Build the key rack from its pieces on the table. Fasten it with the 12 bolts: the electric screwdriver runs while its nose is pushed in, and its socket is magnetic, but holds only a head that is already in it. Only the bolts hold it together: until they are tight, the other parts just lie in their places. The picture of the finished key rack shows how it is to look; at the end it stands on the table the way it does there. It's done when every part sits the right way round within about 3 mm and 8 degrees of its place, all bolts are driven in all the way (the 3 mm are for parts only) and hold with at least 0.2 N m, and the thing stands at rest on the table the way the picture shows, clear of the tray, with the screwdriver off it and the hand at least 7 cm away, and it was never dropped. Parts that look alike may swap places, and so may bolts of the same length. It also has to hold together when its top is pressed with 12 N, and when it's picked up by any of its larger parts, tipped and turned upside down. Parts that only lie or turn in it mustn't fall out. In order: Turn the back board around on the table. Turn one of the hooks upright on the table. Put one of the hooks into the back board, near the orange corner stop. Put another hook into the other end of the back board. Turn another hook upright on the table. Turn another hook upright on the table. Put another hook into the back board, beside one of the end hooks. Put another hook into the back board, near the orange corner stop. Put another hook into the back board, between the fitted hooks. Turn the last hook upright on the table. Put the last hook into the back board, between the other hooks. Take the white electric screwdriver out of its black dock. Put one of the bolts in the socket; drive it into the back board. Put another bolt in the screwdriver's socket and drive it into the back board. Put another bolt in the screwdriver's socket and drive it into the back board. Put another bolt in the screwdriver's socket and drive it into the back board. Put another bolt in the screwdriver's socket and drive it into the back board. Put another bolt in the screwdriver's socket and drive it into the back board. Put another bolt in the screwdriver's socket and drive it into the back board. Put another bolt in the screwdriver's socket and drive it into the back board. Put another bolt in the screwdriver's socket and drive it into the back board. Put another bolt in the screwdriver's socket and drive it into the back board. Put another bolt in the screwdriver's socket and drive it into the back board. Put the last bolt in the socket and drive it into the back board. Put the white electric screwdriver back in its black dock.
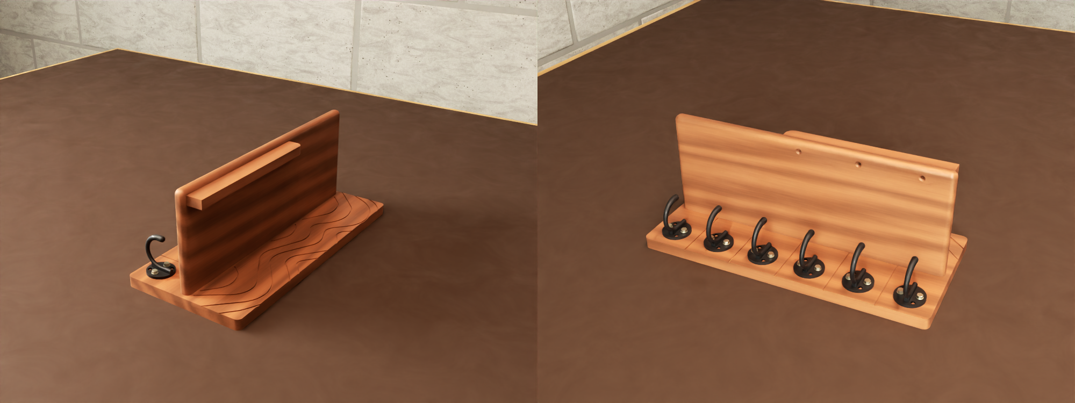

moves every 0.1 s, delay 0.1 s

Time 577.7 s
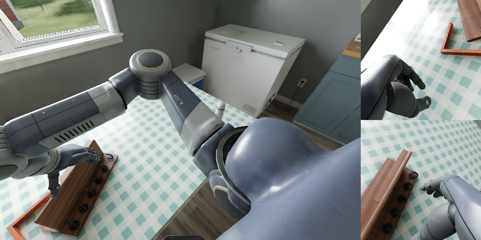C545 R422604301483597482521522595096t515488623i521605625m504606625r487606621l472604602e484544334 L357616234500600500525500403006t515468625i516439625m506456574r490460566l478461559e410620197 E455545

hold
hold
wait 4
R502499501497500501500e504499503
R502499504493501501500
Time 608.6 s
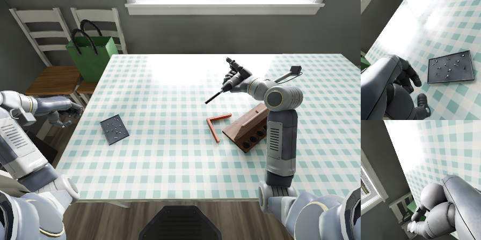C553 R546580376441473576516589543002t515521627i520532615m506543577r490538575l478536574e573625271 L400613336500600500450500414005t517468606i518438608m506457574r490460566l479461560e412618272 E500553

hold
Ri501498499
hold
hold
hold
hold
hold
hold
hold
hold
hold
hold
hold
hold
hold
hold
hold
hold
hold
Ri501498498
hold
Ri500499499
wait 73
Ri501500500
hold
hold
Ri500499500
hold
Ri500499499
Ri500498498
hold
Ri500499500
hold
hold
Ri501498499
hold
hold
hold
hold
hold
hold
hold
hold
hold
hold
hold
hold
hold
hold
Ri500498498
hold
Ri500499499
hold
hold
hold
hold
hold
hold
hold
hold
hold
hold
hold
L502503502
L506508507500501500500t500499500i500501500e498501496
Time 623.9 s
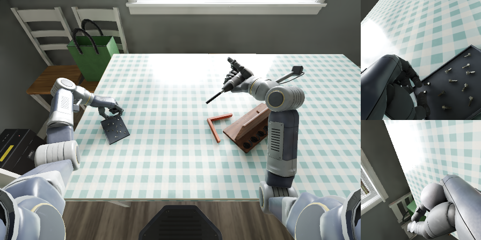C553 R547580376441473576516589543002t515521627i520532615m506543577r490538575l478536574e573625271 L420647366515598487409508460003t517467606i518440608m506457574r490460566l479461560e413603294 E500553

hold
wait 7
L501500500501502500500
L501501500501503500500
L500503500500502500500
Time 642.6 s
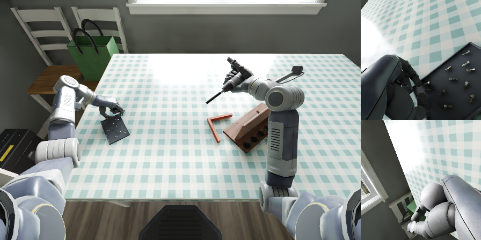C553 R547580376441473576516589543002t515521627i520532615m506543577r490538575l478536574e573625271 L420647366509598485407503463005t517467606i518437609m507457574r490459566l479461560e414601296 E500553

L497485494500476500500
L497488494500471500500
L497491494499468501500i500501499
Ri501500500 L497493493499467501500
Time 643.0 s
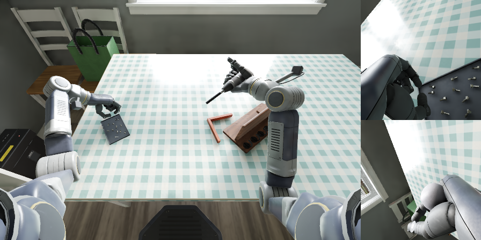C553 R547580376441473576516589543002t515521627i520532615m506543577r490538575l478536574e573625271 L419641365513599488424502435004t518467606i518439608m507457574r490459566l479461560e413610287 E500553

L498495492499467500500
L498496492499467500500
Ri500499500 L497496493498468500500
L496497493498468500500
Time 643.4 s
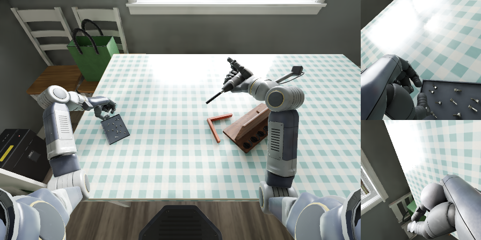C553 R547580376441473576516589543002t515521627i520532615m506543577r490538575l478536574e573625271 L418639362516598494464501407003t518466606i518439608m507457574r490459566l479461560e419621276 E500553

Ri500499499 L497498493499467500500
Ri501498498 L497499493499467500500
L497499493499468500500
Ri500499500 L497500493499468500500
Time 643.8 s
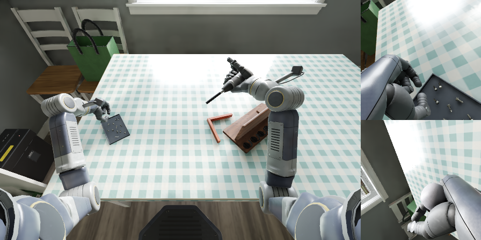C553 R547580376441473576516589543002t515521627i520532615m506543577r490538575l478536574e573625271 L416638360518598500507499400003t518466606i518439608m507457574r490459566l479461560e427626269 E500553

Ri500500501 L498500493499467500500
L498501493498467500500
Ri501498498 L498502493499467499500
L498504494499467499500
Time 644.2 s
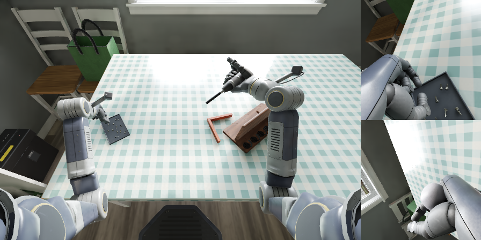C553 R547580376441473576516589543002t515521627i520533616m506543577r490538575l478536574e573625271 L415638358516598508559497419003t518466606i518439608m507457574r490459566l479461560e432628266 E500553

L497507494499470499500
Ri500499500 L497511495499474500500
Ri500500501 L498515496499482500500
Ri500499500 L499516497500492500500e500501496
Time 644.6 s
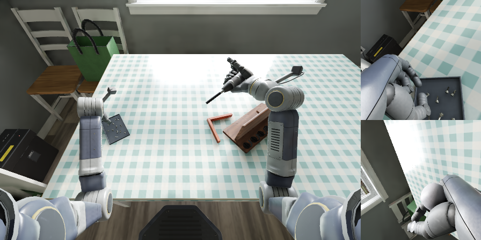C553 R547580376441473577516589543002t515521627i521532615m506543577r490538575l478536574e573625271 L413642356513598513588495453004t518466606i518439608m507457574r490459566l479461560e435629267 E500553

Ri501498498 L499512498
L499506499
Ri500499499
hold
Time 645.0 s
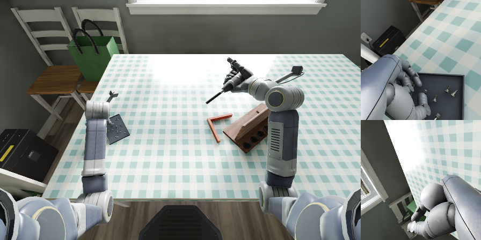C553 R547580376441473576516589543002t515521627i521532615m506543577r490538575l478536574e573625271 L413647355512598514591495459004t518466606i518439608m507457574r490459566l479461560e436629266 E500553

hold
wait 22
L501500499500499499500
L501501499499498497500
L501503499499498497500
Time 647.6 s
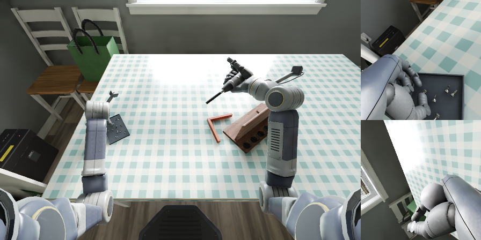C553 R547581376441473576516589543002t515521627i520532615m506543577r490538575l478536574e573625271 L413647355512598514591494460004t518466606i518439608m507457574r490459566l479461560e436629266 E500553

L500504499
L500505499
L500504500
L500503500
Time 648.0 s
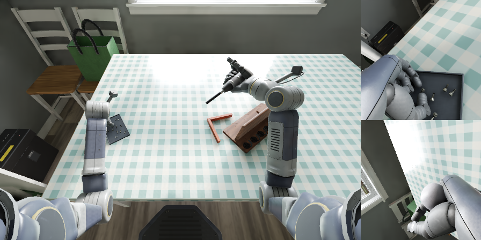C553 R547581376441473576516589543002t515521627i520532615m506543577r490538575l478536574e573625271 L413649355515598513592492461003t518466606i518440608m507457574r490459566l479461560e436629266 E500553

hold
L500502499i500499501
Li500499502
hold
hold
Li499498502
hold
hold
Li499497503
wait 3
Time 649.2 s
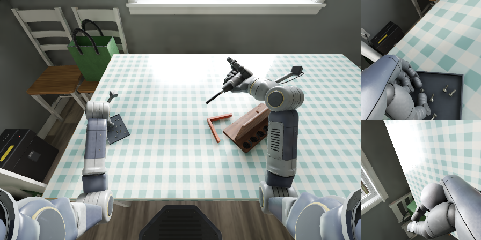C553 R547581376441473576516589543002t515521627i520532615m506543577r490538575l478536574e573625271 L413649356514598514592492461003t517466606i518441607m507457574r490459566l479461560e436629266 E500553

Li499497502
hold
Li499496502
hold
L500501498500501501500i499496503
L499500498501501503500
L499502498
L500503498
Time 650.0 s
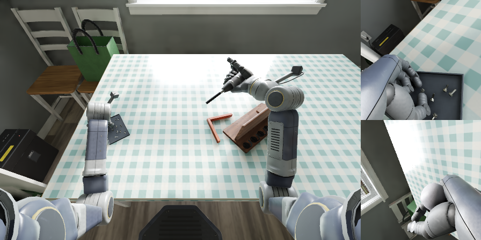C553 R547581376441473576516589543002t515521627i520532615m506543577r490538575l478536574e573625271 L413649355511598515592495460004t517466606i518439609m507457574r490459566l479461560e436630265 E500553

L500503498i499497501
Lt500499500i500501501
Lt500495500i501505500
Li501506499
Lt500497500i501506499
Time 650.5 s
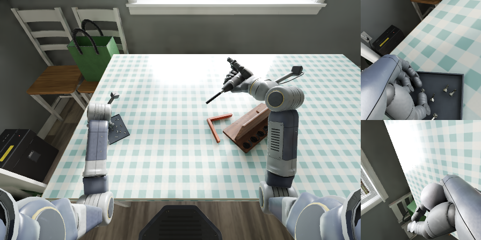C553 R547581376441473576516589543002t515521627i520532615m506543577r490538575l478536574e573625271 L413649355511598515592496460001t517465606i518441608m507457574r490459566l479461560e436630265 E500553

Li500505500
Lt500503500i499500500
Lt500500499i500501499m500500498r500500498l500499498
Lm500500497r500500497l500500497
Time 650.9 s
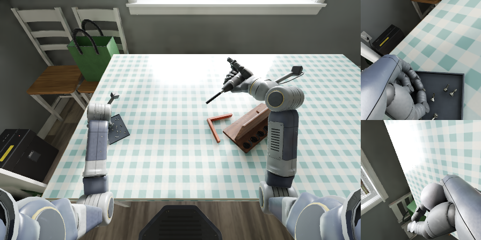C553 R547581376441473576516589543002t515521627i520532615m506543577r490538575l478536574e573625271 L413649355511598515592495461000t517463606i519446607m507457574r490459566l479461560e436630265 E500553

Lt500498499i500503499m500500497r500500497
Li500502500m500500497r500500497l500500498
Lm500500497r500500497l501499498
Li500501500m500500497
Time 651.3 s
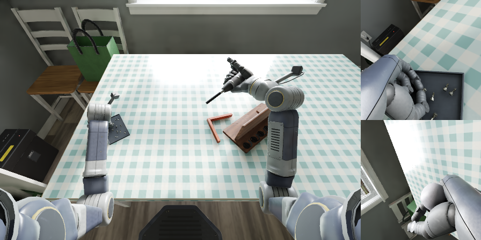C553 R547581376441473576516589543002t515521627i520532615m506543577r490538575l478536574e573625271 L413650355512598515592495460000t518462605i519448606m507457571r490459563l479461557e436630265 E500553

Lt500498500m500500497r500499498l500499498
hold
hold
L500499499i500502500
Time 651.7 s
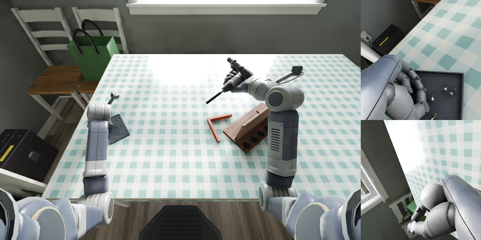C553 R547580376441473576516589543002t515521627i520532615m506543577r490538575l478536574e573625271 L413649355512598515592495460000t518462605i519448606m507456567r490459560l479460554e436630265 E500553

L500496499
L500492499
L500489499t500497499i500503499
L501488498
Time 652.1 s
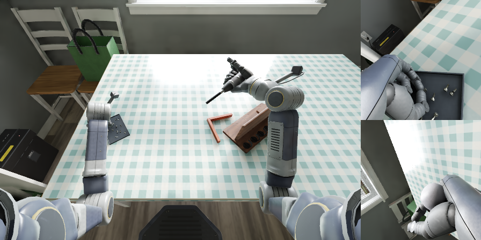C553 R547581376441473576516589543002t515521627i520532615m506543577r490538575l478536574e573625271 L413648355512598514592495460000t518462606i519448607m507456567r490459559l479460554e436630265 E500553

L500488499
L500492499i501503498
hold
L500499499
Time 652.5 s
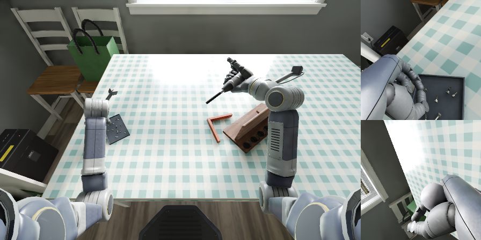C553 R547580376441473576516589543002t515521627i520532615m506543577r490538575l478536574e573625271 L413644355512598514592495460000t517461606i519448608m507457567r490459559l479460554e435629267 E500553

hold
hold
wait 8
Lt501498499
hold
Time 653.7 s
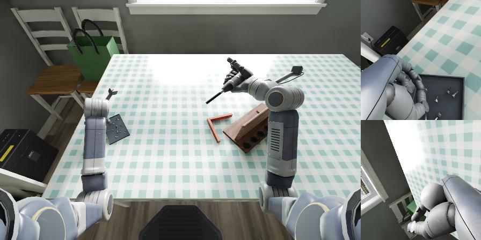C553 R547581376441473576516589543002t515521627i520532615m506543577r490538575l478536574e573625271 L413644355512598514592495460000t517461606i520449608m507457567r490459559l479460554e436629267 E500553

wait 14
Rt499507499
hold
Rt500507500
Rt500506500
